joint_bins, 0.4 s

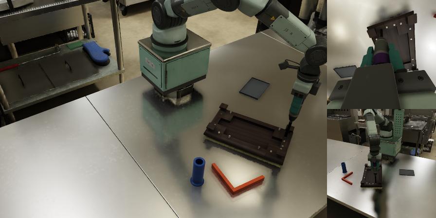R joints 5 55 37 80 -36 57 21, 551 137 190, 0 0 -100, 33 -94 0, 33. Camera 972 -709 882, -63 42 -65, 56 83 0

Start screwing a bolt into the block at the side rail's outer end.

128 129 128 127 128 128 128 0
